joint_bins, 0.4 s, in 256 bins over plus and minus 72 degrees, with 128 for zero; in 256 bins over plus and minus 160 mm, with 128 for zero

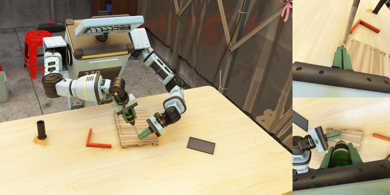R joints 121 18 -82 79 100 -79 61, 570 6 202, 0 38 -93, 0 -93 -38, 37. L joints 81 34 -57 81 110 -61 114, 571 71 65, 0 -86 -51, -100 0 0, 2. Torso joints 368. Base. Camera 1734 -542 1150, -74 40 -54, 42 90 9

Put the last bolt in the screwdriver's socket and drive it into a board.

128 128 128 128 128 128 128 1 128 128 128 128 128 128 128 0 128 128 128 128
